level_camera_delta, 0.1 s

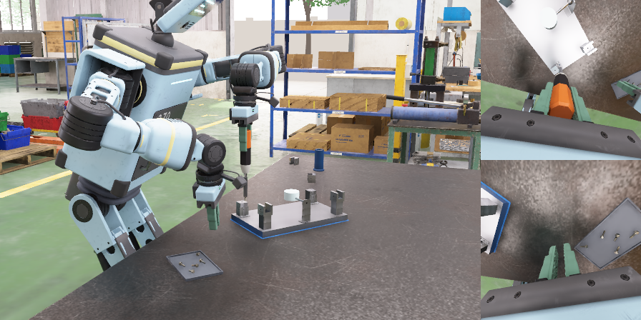R -69 477 1335, 6 98 19, -22 19 -96, 13. L 15 317 1561, 0 100 -1, -32 0 -95, 30. Base. Camera 558, 0 22 97, 100 0 0

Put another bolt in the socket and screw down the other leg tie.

R478508456493524506500 L500503500500500500470 B500500500
